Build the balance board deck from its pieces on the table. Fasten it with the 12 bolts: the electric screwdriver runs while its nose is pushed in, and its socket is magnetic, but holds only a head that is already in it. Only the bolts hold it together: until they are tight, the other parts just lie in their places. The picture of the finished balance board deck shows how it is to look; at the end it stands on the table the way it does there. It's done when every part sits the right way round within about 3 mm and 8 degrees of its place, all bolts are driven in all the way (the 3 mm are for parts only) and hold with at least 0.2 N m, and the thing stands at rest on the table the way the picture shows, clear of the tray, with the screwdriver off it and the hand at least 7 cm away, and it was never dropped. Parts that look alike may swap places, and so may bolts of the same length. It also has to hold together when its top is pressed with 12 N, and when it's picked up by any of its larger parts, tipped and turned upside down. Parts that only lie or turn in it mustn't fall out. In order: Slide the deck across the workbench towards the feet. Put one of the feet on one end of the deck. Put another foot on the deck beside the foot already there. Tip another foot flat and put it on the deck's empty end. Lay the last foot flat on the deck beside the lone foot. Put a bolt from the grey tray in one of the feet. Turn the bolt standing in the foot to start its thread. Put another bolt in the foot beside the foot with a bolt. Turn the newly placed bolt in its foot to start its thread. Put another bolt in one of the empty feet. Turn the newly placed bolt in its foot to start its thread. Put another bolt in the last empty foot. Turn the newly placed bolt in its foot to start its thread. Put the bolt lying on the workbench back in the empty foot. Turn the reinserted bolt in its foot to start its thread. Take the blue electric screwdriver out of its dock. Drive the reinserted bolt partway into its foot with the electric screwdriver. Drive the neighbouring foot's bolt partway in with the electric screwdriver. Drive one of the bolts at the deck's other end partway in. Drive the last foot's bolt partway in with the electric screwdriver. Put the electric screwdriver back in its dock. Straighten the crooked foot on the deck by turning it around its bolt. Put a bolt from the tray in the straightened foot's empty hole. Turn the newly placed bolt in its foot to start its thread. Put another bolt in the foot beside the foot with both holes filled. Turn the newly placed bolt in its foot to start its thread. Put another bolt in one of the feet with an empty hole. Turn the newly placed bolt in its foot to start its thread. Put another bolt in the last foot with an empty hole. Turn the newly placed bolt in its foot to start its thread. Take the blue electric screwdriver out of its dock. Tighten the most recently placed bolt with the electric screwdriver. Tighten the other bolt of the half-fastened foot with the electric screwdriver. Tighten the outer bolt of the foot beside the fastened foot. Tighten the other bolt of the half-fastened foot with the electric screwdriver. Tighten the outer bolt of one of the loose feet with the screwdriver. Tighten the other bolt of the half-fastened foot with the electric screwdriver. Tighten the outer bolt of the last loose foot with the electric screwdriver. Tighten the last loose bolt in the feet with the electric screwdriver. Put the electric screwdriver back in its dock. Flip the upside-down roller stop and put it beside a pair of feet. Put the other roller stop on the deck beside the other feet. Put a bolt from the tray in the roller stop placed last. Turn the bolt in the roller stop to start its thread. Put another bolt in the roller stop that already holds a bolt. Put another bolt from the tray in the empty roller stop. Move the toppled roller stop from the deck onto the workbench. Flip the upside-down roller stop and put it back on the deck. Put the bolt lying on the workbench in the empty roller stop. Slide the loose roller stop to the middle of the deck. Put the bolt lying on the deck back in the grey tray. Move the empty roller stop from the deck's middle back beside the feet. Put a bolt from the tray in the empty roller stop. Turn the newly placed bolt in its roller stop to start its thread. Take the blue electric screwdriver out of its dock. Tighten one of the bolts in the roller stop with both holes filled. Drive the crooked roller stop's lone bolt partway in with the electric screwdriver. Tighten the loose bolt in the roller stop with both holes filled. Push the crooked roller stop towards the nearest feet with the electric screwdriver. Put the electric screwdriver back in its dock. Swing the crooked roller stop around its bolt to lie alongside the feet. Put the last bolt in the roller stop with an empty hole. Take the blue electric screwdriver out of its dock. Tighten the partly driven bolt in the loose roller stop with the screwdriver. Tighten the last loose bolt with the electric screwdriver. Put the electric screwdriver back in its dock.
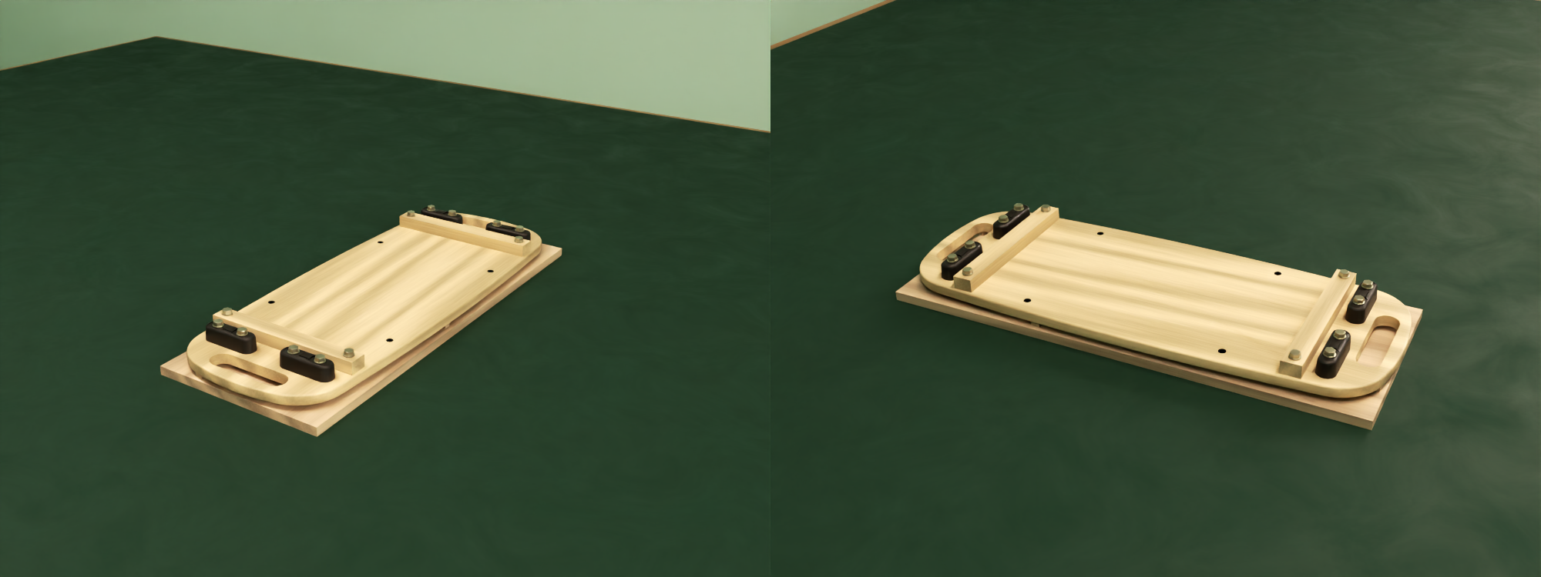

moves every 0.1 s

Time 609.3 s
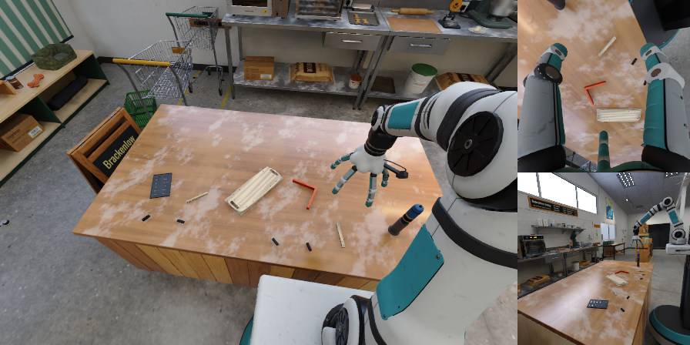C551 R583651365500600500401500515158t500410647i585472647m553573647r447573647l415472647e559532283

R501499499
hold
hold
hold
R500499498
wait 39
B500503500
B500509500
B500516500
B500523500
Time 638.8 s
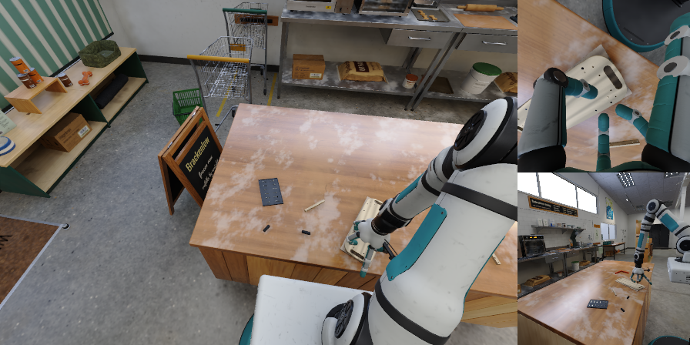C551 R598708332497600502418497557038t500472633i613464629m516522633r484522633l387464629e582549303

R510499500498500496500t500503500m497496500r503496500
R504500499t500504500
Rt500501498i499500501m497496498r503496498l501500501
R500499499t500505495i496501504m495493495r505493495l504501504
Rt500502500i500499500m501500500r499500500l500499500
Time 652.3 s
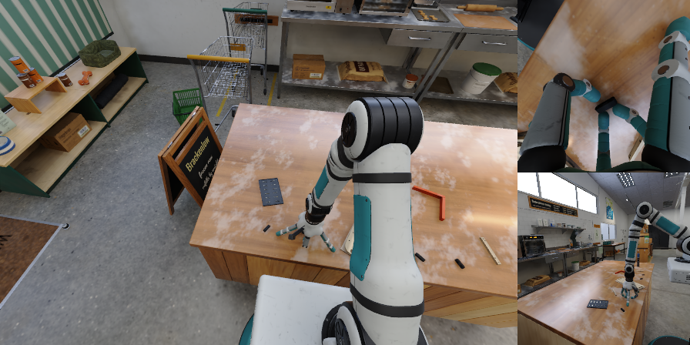C551 R549721346500600500529500596028t500478633i611464631m513518633r487518633l389464631e549559322

R499496494
R499497495
R500497495
R500496495
R500497496
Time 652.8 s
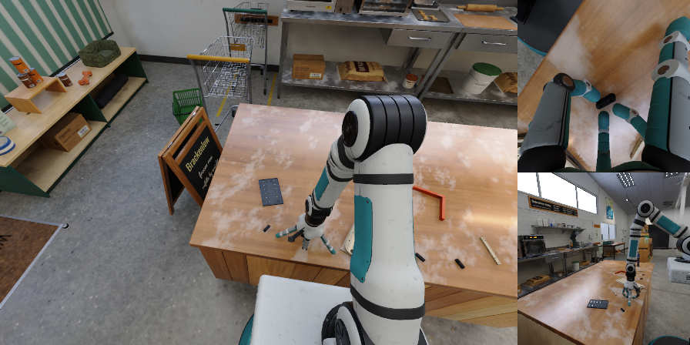C551 R548720343500600500529500596028t500478633i611464631m513518633r487518633l389464631e549557321

hold
hold
hold
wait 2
R502494499
R503486498
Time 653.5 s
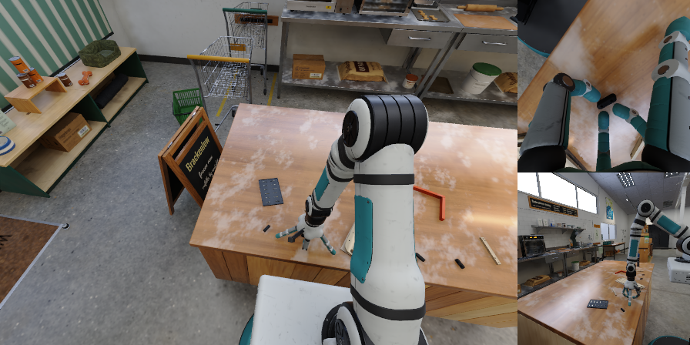C551 R548719343500600500529500596028t500478633i611464631m513518633r487518633l389464631e549557320

R506480499
R511480501
R512485501
R509490501
R505494500
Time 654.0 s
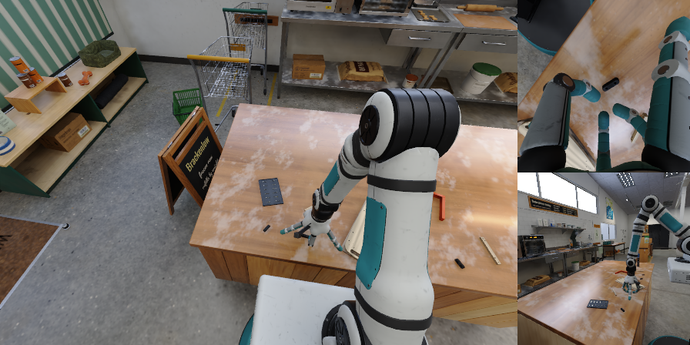C551 R553711343500600500529500596028t500478633i611464631m513518633r487518633l389464631e552550314

hold
hold
hold
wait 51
R500501499
R496509500
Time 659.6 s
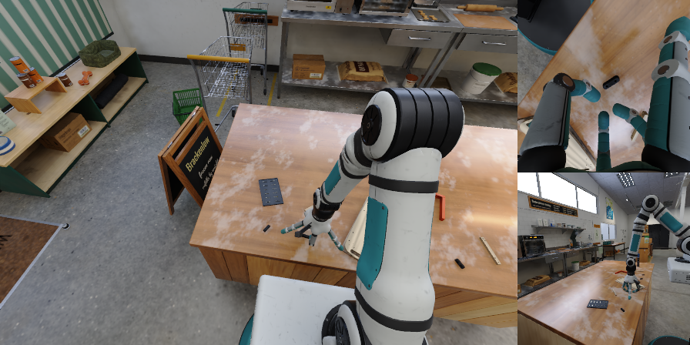C551 R553710344500600500529500596028t500478633i611464631m513518633r487518633l389464631e552550314

R491519502
R490522503
R493519502
R497515500
R499513499
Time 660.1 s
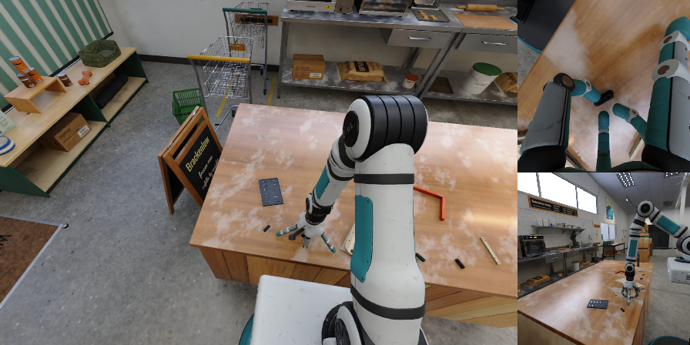C551 R549721345500600500529500596028t500478633i611464631m513518633r487518633l389464631e549558322

R500507499
R501502499
hold
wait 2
Rt500503500i502499498m498498500r502498500l498499498
Rt500505500m497496500r503496500
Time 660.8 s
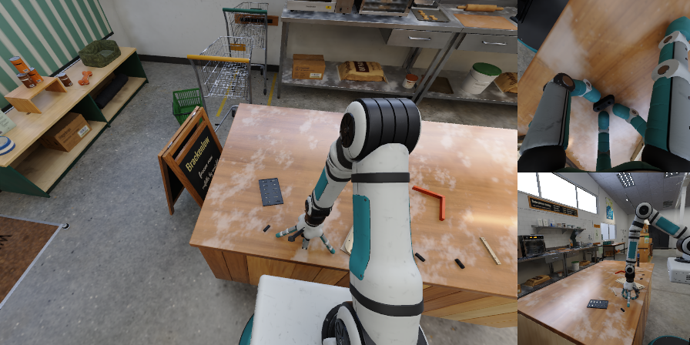C551 R549723345500600500529500596027t500479633i611464631m513518633r487518633l389464631e549560323

Rt500505500
Rt500505500m497496500r503496500
Rt500505500m497496500r503496500
Rt500505500m497496500r503496500
Rt500505500m497496500r503496500
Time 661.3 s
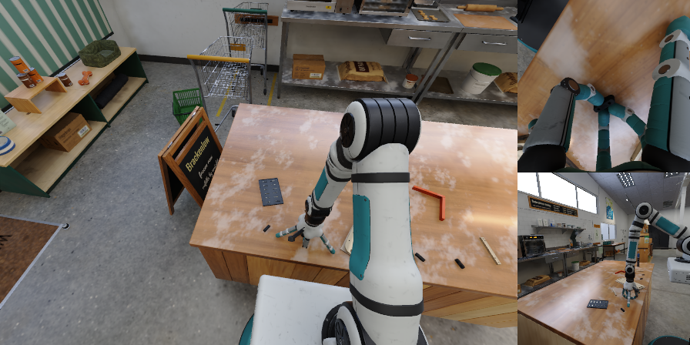C551 R549723345500600500529500596013t500486633i611464631m509512633r491512633l389464631e549560323

Rt500501499m500499499r500499499
Rt500502497i500500499m499498497r501498497l500500499
Rt500503496i496501503m498497496r502497496l504501503
Ri494502505l507502505
Rt500504498i494502505l506502505
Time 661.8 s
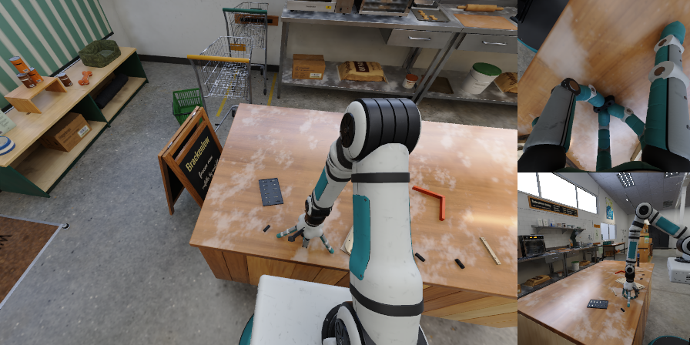C551 R549723345500600500529500596010t500488632i607465635m508511632r492511632l394465635e549560323

Ri495502504l505502504
Ri495502504l505501504
Rm499496498r501496498
Ri495501504l505501504
hold
Rt500503498
hold
Rl505502504
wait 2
R501499499
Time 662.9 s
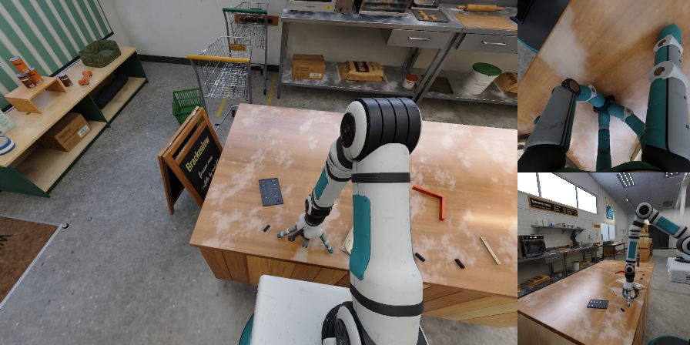C551 R549722345500600500529500596010t500488632i605466636m508511632r492511632l395466636e549560323

R503491500
R506481502
R513472506
R521469509500501500500
R531476512500503500500
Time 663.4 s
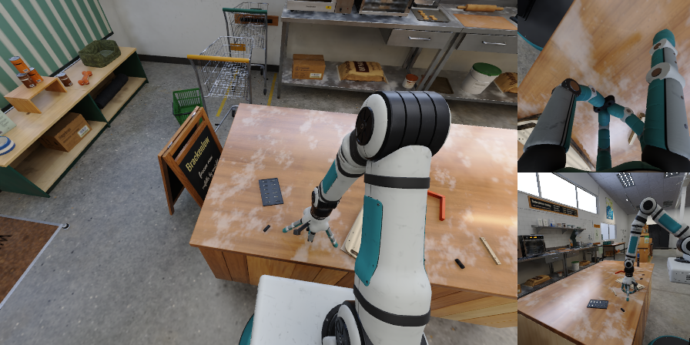C551 R554712348500600500530500595010t500488632i600467640m508511632r492511632l400468640e553552316

R537485515500505500500
R542493518500506499500
R544498519500507499500
R545500520500507500500
R545500521500507500500
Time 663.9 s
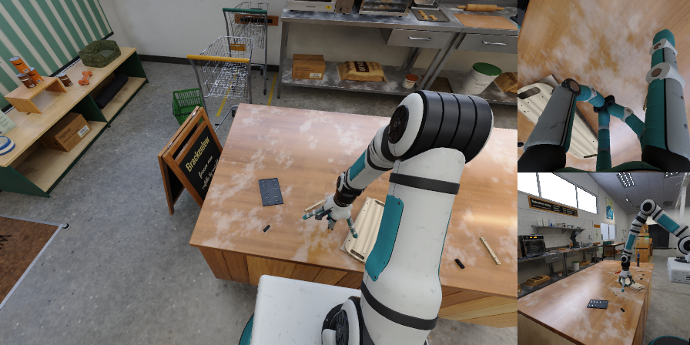C551 R576708358500600500540500591010t500488632i600467640m508511632r492511632l400468640e566553315

R545500521500507499500
R546501521500507499500
R546501520500507500500
R546500520501507500500
R546499520501507499500
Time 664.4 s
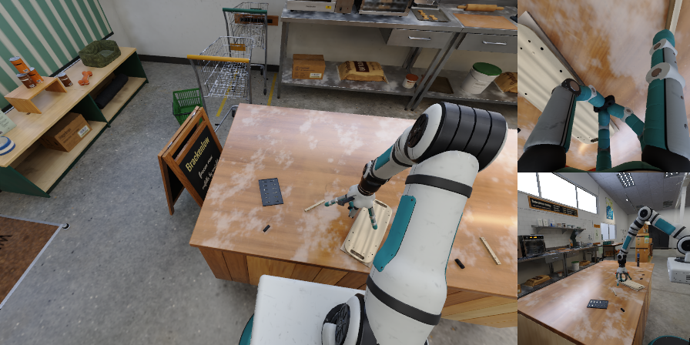C551 R598709368500600500551500586010t500488632i600467640m508511632r492511632l400468640e578561318

R545498519500507499500
R542501518500506499500
R538503517500504499500
R532506515
R526506512501501500500
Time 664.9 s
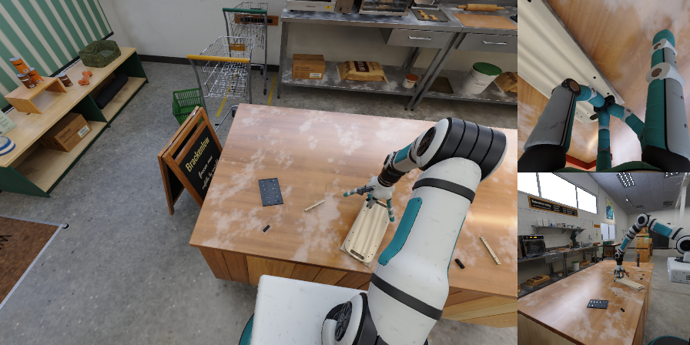C551 R621710379500600499560500580010t500488632i600467640m508511632r492511632l400468640e588571321

R518505508
R511502504
R504500501
R501499500
hold
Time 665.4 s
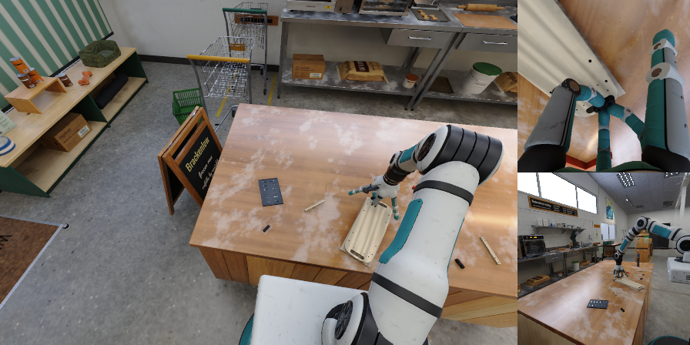C551 R628712382500600500560500580010t500488632i600467640m508511632r492511632l400468640e591575321

hold
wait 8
R500502500
R500509500500499500500
R499515500
R499514499500499500500
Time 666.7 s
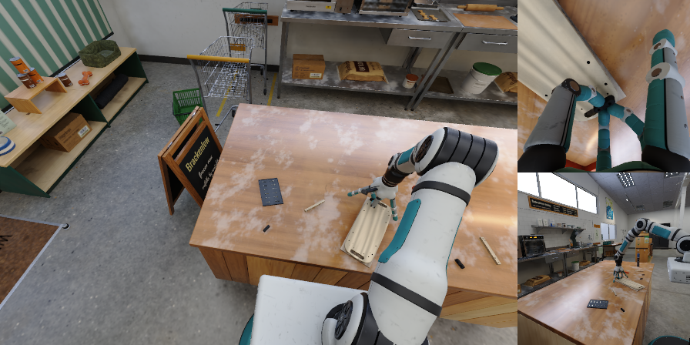C551 R628716382500600500559500580010t500488632i600467640m508511632r492511632l400468640e592578323

R500508499
hold
hold
R500499500m500496498
hold
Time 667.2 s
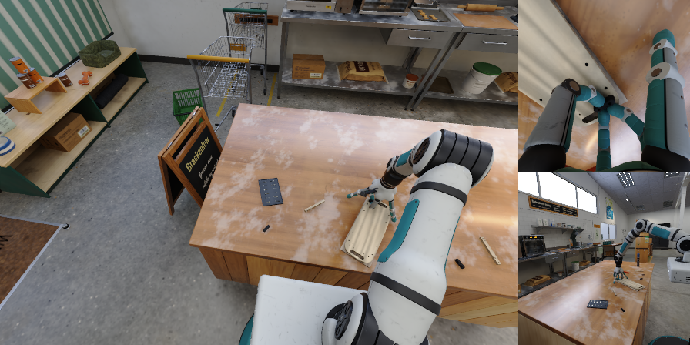C551 R628718382500600500559500581010t500488632i600467640m508511632r493511632l400468640e592580323

hold
R500500499r500496498
R500501498
R500502498
hold
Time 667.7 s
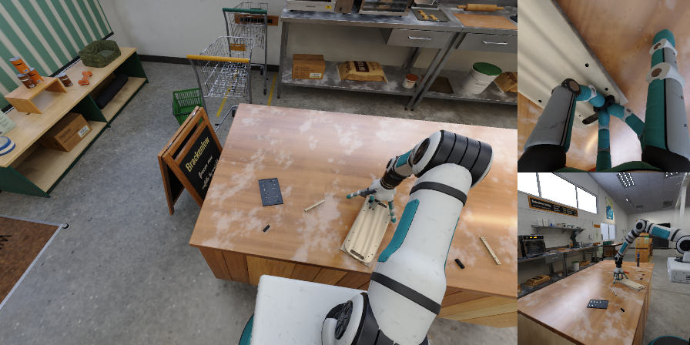C551 R628719382500600500559500581010t500488632i600467640m508511632r492511632l400468640e592580323

Rm499496498
hold
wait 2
Rt500502499m500498499r500498499
Rt500501500m500499500r500499500
Rt500499500m500501500r500501500
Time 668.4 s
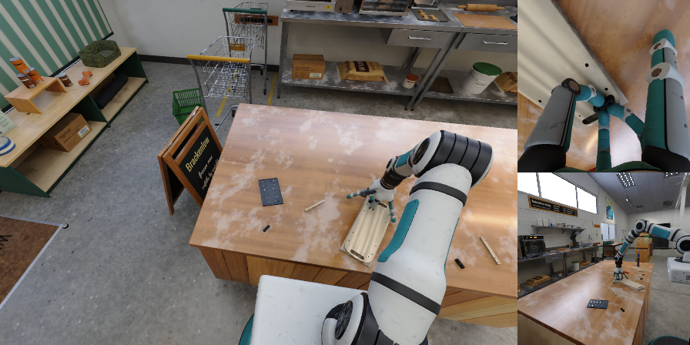C551 R628719382500600500559500581010t500488632i600467640m508511632r492511632l400468640e592580324

Rm501501500r499501500
Rt500498500m501501500r499501500
Rt500498500m501501500r499501500
Rt500494500m504504500r496504500
Rt500492501i506498495m504505500l494498495
